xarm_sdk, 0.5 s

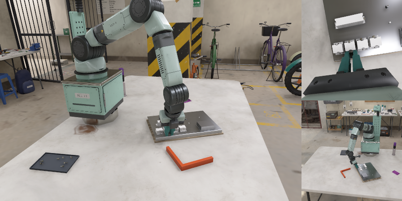R 409 -141 799, -17 35 -92, 90 44 0, 12. Camera 550 -932 1271, -25 89 -37, 97 26 -2
arm.set_servo_cartesian([408.6, -140.7, 798.5, -179.9, -22.7, 116.0])
arm.set_gripper_position(111)

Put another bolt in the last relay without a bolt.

arm.set_servo_cartesian([409.0, -142.9, 806.5, -179.9, -22.7, 116.0])
arm.set_gripper_position(110)
